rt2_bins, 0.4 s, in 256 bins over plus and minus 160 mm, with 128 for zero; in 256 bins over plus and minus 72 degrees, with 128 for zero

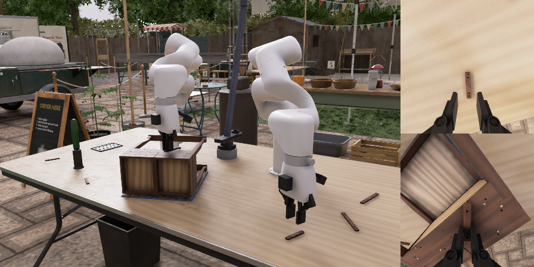R 498 66 191, 0 0 -100, 30 95 0, 11. L 538 583 73, 0 -1 -100, 38 92 0, 32. Camera 1466 958 544, -77 -59 -23, -60 80 -3

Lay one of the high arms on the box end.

0 128 128 125 127 127 129 255 128 128 128 128 128 128 163
